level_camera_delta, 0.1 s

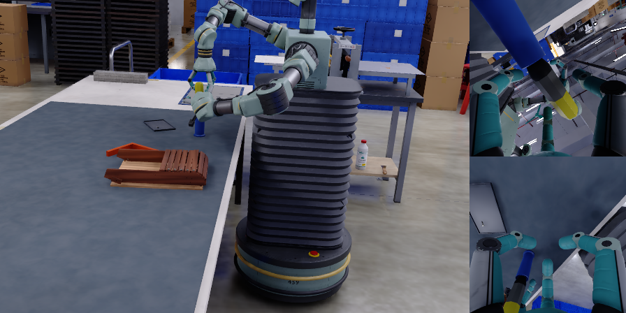R -107 504 2278, 1 100 0, 100 -1 -8, 40, tips 0 -28 132, 24 14 133, -24 14 132. L -107 496 2109, -10 7 99, -99 0 -11, 88, tips 0 53 147, 45 -26 147, -45 -26 146. Base. Camera 652, 2 33 94, 100 -5 0

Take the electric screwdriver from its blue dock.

R500500500500500500499t500500500i500500500m501500500 L499499500500500500501t500500500i501500500m499500500 B500500500
